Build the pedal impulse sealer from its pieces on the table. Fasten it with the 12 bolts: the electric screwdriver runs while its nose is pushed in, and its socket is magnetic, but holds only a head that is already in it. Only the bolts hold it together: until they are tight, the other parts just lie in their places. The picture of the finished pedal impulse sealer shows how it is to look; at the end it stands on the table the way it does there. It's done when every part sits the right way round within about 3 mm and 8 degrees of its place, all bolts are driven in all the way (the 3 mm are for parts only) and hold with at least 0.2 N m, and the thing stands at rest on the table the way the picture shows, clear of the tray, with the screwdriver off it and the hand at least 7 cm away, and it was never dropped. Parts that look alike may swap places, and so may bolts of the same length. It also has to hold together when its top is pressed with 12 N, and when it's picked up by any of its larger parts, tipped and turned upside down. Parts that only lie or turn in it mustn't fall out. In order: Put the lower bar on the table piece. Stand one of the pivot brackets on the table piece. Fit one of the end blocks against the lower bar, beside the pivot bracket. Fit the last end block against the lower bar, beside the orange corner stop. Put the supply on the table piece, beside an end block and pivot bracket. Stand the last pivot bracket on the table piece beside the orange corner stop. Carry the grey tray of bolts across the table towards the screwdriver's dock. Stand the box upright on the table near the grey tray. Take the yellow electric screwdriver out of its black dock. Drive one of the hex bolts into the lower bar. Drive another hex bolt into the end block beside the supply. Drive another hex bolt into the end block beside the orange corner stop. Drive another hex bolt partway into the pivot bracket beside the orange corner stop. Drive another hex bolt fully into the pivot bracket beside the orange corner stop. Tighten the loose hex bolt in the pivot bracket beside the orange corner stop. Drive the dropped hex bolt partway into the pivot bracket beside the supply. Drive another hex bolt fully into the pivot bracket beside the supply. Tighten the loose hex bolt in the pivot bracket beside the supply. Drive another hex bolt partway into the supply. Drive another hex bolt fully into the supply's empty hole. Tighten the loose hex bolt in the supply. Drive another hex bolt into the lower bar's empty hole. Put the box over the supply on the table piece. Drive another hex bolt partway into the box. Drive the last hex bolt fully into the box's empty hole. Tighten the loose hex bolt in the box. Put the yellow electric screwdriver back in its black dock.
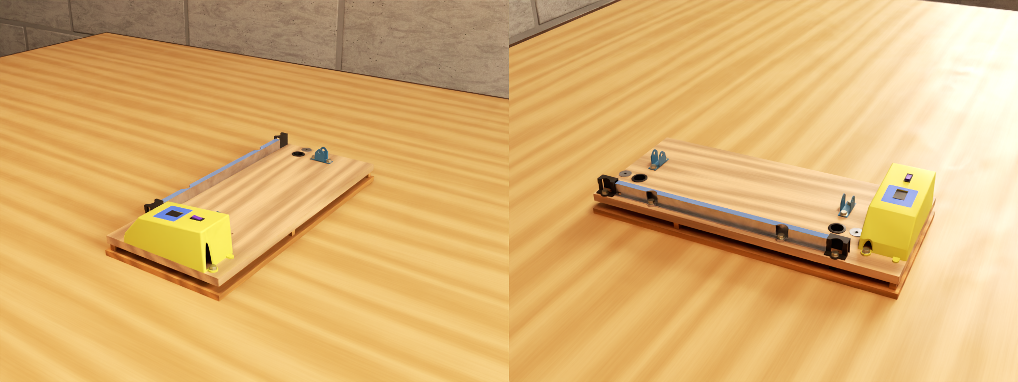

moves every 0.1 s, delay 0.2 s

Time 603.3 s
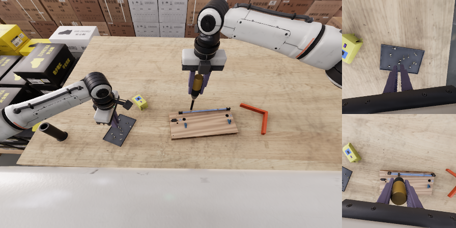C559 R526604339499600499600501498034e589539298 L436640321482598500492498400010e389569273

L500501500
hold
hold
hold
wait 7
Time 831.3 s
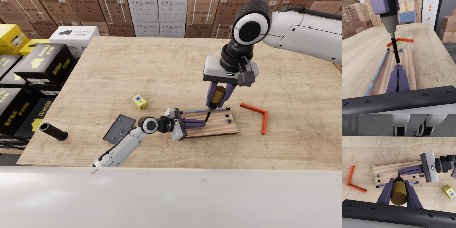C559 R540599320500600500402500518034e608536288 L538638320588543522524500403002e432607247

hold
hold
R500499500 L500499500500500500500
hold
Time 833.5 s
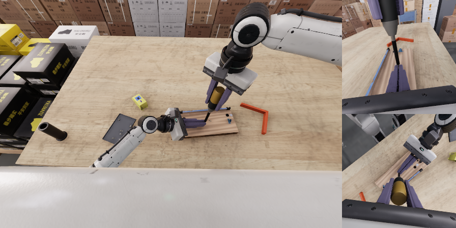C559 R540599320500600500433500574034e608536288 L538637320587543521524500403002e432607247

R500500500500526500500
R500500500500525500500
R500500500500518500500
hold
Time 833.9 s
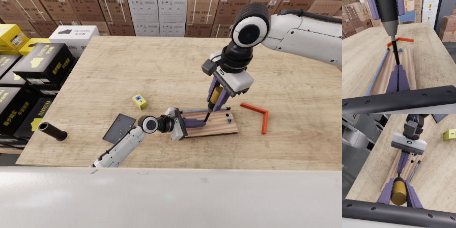C559 R540600320500600500467500594034e608537288 L538637320587543521524500403001e432607247

hold
hold
hold
R499499500500503500500
R499499500500514500500
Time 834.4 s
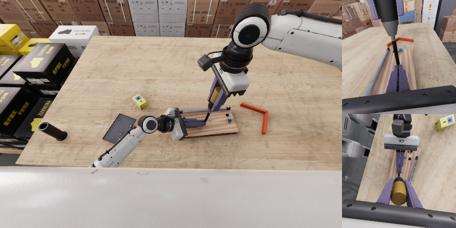C559 R540600320500600500483500598034e608537288 L538637320587543521524500403002e432607247

R500500500500523500500
R500500500500526500500e500498500
R500500500500526500500
R500500500500526500500
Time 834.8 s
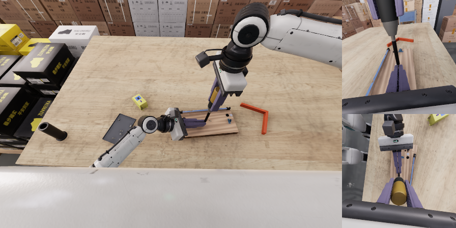C559 R540600320500600500502500600034e608537288 L538637320587543521524500403002e432607247

R499499500500522500500
R499498500500512500500
hold
R500499500
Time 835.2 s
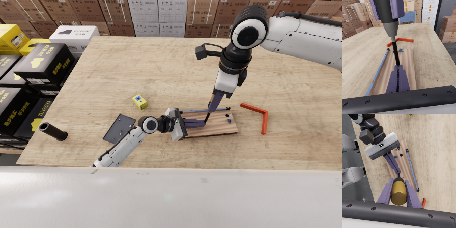C559 R540600320500600500539500592034e608538288 L538637320588543522524500403002e432607247

hold
hold
R500499500500492500500
R500499499501481500500
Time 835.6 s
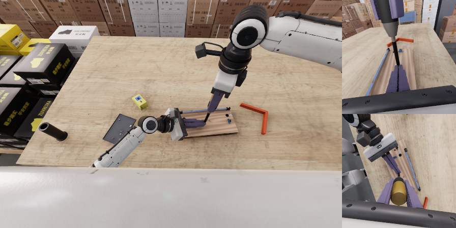C559 R540600320500600499542500591034e608538288 L538637320588543522524500403001e432607247

R500499499501476500500
R500498500500476500500
R500498500500484500500
R500499500500494500500
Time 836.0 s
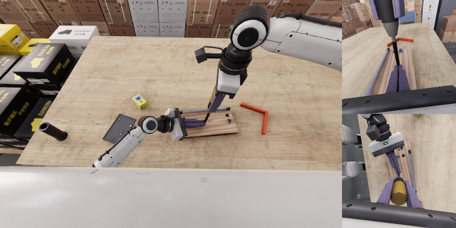C559 R540600320500600500519500598034e608538288 L538637320588543522524500403002e432607247

hold
hold
hold
hold
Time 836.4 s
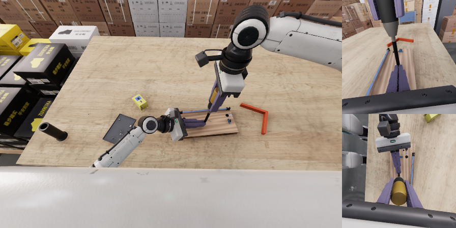C559 R540600320500600500505500600034e608538288 L538637320588543522524500403001e432607247

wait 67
L500500500500500500514
L500500500500500500508
hold
hold
hold
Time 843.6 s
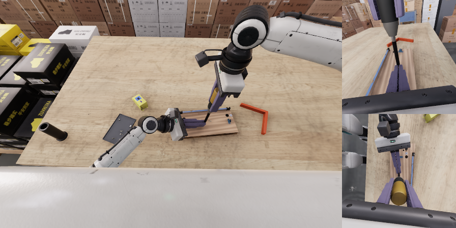C559 R540600320500600500505500600034e608538288 L538637320588543522524500403001e432607247

hold
hold
hold
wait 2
R499497500 L499499499
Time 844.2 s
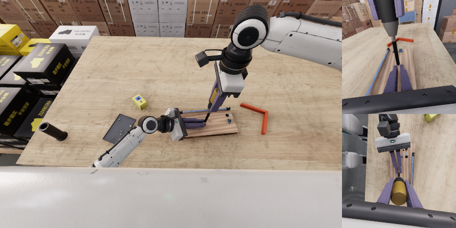C559 R540600320500600500505500600034e608538288 L538637320588543521524500403009e432607247

R499495500e500494501 L497498498
R500493500 L493496498500501500500e494498500
R500491500e500495500 L491493498500503500500
R503491499 L495492498500507501500
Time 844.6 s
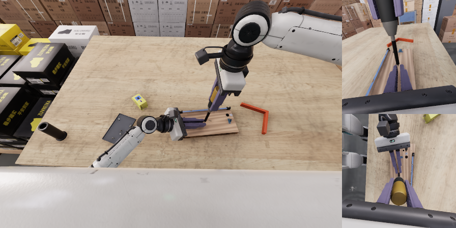C559 R540598320500600500505500600034e608535288 L537636319588543521524500403009e432607246

R508496499 L501496499500512501500
R517497502500499500500 L506498501500515500500
R528501502 L508503501500515499500
R537503501 L507504501500512499500
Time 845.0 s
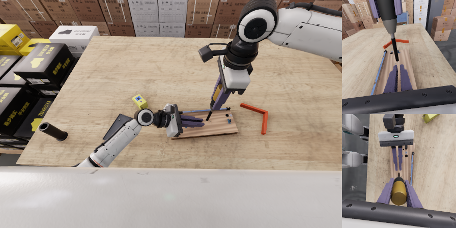C559 R543597320500600500505500600034e609535287 L536634319589544509511500401009e429606251

R544503502500499500500 L503503501500506500500
R544503503 L501501500
R539505502500499499500
R530508501
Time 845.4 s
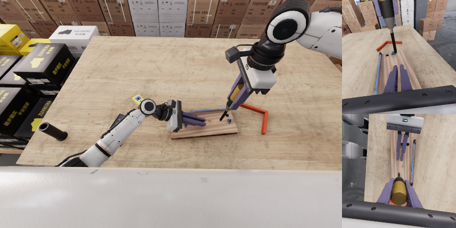C559 R560598321500600500503500600034e619536278 L538636320590543497496500400009e433603261

R520510501
R511510501
R503507500
R500504499
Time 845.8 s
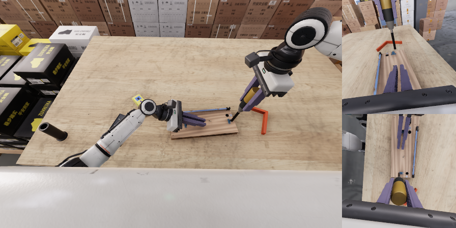C559 R572602322501600500503500600034e625537270 L538636320590543497496500400009e433603261

R500501500500499500500
Re500496500
hold
hold
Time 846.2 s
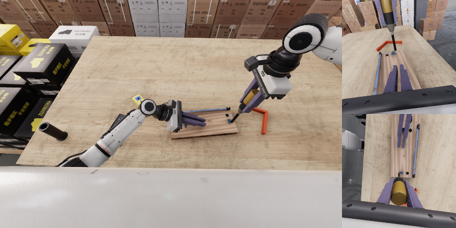C559 R572604321501600500502500600034e626538269 L538636320590543497496500400009e433603261

hold
hold
L500500500
hold
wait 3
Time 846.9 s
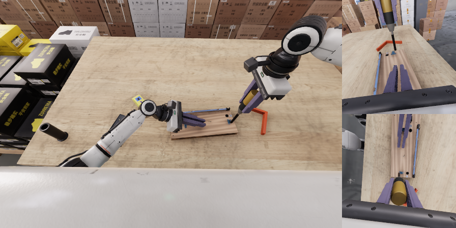C559 R572605322501600500502500600034e626538269 L538637320590543497497500400009e433603260

hold
hold
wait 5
R499500500
R499502501
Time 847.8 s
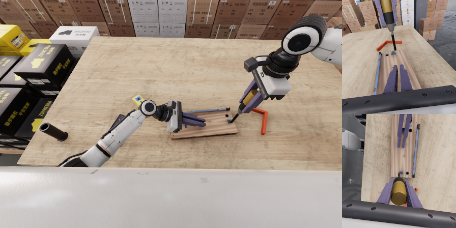C559 R572605322501600500502500600034e626538269 L538637320590543497497500400009e433603260

R499503501
R499504501
R500504501
R500503500
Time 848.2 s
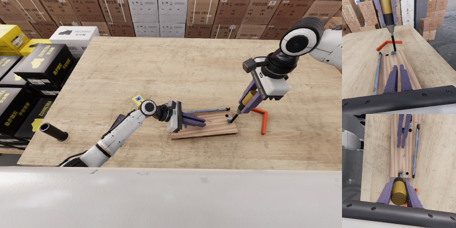C559 R572606322501600500502500600034e625538270 L538637320590543497497500400009e433603260

R500502500
hold
R500500500
hold
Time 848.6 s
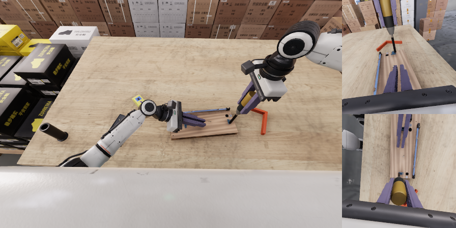C559 R572608322501600500502500600034e625539270 L538637320590543497497500400009e433603260

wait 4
R500500500
R500501500
hold
R500499501
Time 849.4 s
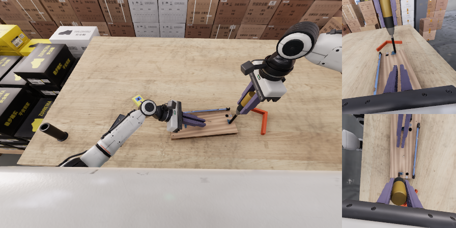C559 R572608322501600500502500600034e625539270 L538637320590543497497500400009e433603260

R499499501
R498499500
R499499498
R500500498
